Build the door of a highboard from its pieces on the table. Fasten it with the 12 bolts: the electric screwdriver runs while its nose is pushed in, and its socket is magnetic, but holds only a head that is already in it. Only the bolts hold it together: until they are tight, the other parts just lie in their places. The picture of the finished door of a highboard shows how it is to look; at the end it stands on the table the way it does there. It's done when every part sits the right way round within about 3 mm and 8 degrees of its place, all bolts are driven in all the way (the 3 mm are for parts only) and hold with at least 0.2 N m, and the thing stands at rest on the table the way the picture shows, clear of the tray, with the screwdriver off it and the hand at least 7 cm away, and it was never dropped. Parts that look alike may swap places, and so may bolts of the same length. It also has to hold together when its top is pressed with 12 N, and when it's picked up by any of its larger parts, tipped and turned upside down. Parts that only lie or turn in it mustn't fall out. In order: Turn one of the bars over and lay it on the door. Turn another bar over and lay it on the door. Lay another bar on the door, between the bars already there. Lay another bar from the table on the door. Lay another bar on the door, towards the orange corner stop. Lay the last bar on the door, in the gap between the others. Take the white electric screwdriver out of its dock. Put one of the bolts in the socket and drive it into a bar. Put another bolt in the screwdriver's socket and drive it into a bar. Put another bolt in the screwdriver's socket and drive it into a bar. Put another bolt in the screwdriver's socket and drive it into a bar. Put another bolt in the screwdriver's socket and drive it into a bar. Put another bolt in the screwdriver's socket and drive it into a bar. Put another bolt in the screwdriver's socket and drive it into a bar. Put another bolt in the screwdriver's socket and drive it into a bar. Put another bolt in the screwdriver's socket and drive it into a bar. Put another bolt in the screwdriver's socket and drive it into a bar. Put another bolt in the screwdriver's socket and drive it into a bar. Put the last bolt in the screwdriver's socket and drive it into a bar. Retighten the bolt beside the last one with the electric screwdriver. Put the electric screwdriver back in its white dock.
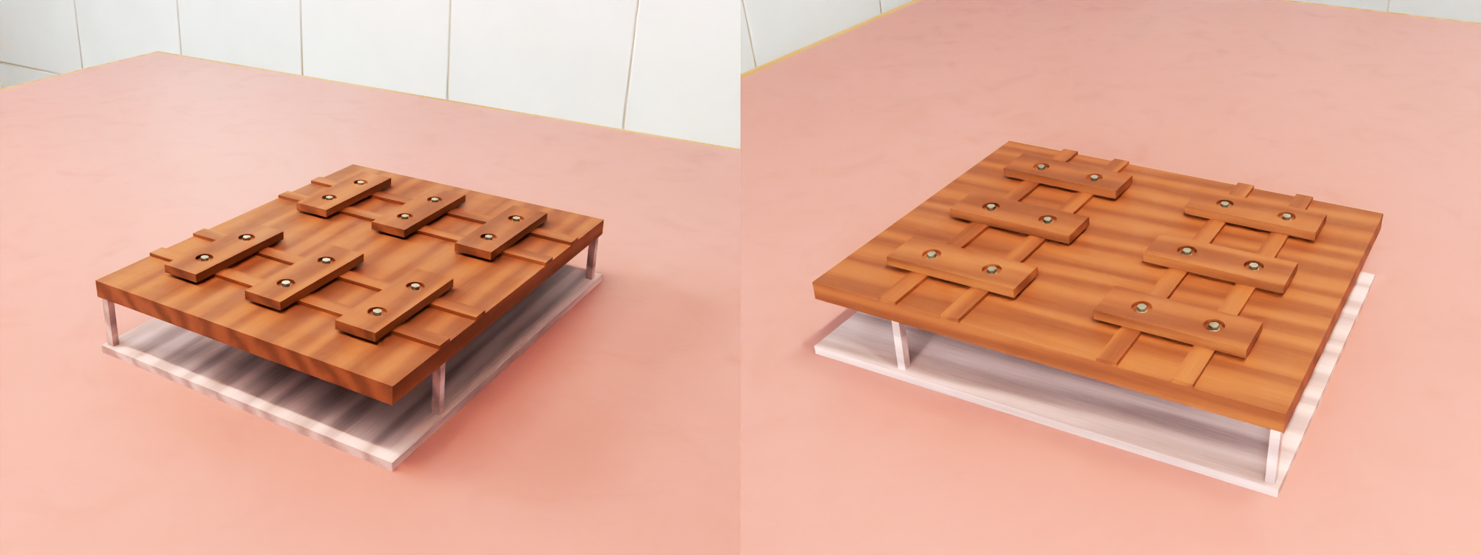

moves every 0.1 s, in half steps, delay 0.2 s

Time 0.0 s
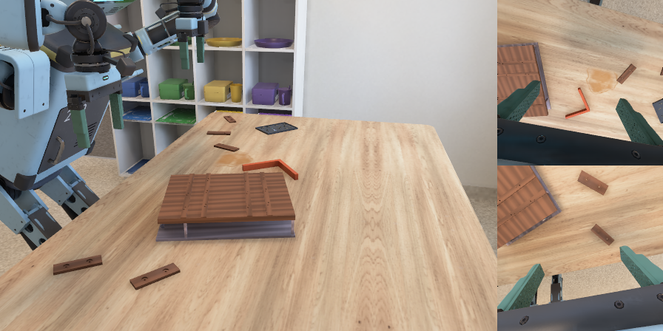C522 R426566451500600500475500403110e352506430 L458549564500600500525500597110e460517637

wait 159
R502500498502498498500
R506498497501496494500
R510498495503496490500e488506497
R512498495505494487500
R513496493505492485500e481514492
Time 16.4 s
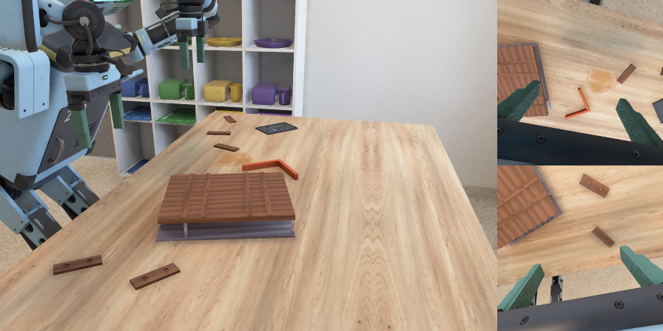C522 R427566450504600502477503403110e350508430 L458549564500600500525500597110e460517637

R517496492504490481500e477516492
R519494490506490477500e475520491
R523492490505488473500e473526489
R527490489505486471500e473530489
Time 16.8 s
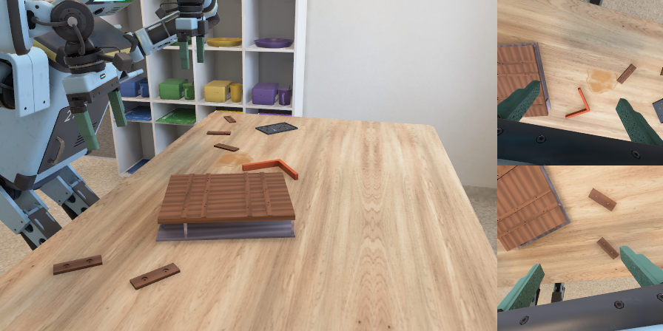C522 R431565449518598506485509402110e346511428 L458549564500600500525500597110e460517637

R529488491505484469500e473536489
R533482491503482466500e473540487
R535480492502480462500e474544487
R538476494500480458500e474548487
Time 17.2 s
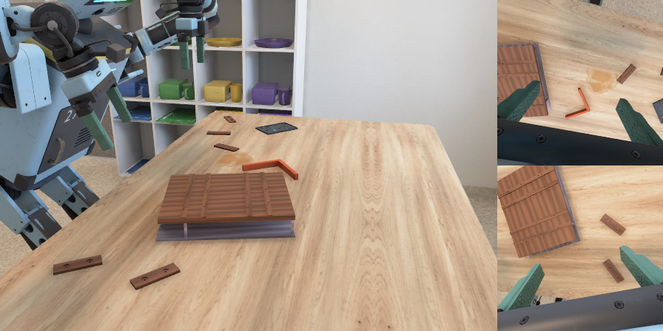C522 R437562447540591513500515401110e340519425 L458549564500600500525500597110e460517637

R542470496497478454500e478552486
R544464498495478450500e485556487
R546460499491478449500e491558489
R547452503482478446500e497558488
